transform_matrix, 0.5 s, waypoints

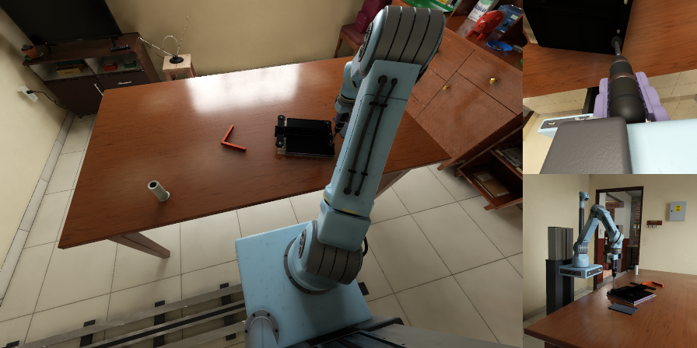R 520 -278 204, 1 -1 -100, 0 -100 1, 33. Base. Camera 7 168 750, 52 -13 -84, -24 -97 0
matrix: 1.000 0.000 0.008 0.520 0.000 -1.000 -0.009 -0.278 0.008 0.009 -1.000 0.204; gripper: 0.033
base: 0.000 0.000 0.000

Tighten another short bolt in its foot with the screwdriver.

matrix: 1.000 0.003 0.013 0.522 0.003 -1.000 0.002 -0.276 0.013 -0.002 -1.000 0.200; gripper: 0.000
